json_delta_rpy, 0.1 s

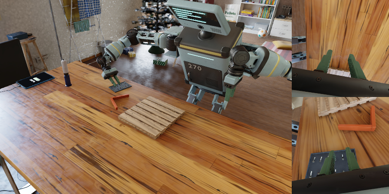R 378 -522 47, 13 81 -58, 99 -15 1, 28. L 432 279 267, -1 0 -100, 100 -4 -1, 41. Base. Camera 1392 498 818, -68 -51 -53, -60 80 1

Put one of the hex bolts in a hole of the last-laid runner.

{"right": {"position": {"x": 0.7, "y": 0.7, "z": -6.0}, "grip": 0.11}}
